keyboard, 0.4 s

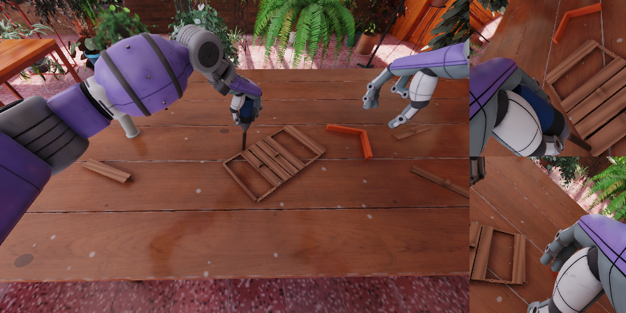R 296 225 305, 0 100 0, -22 0 98, 48, tips 15 15 124, 24 78 125, 6 78 125, -10 40 66. L 29 330 416, -2 100 2, -86 0 -51, 27, tips 15 -26 124, 21 -69 125, 4 -67 124, -12 -64 122. Base. Head -1 50. Camera 478, 0 77 64, 100 0 0

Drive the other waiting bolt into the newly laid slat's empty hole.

R> x1 L> f1 x15
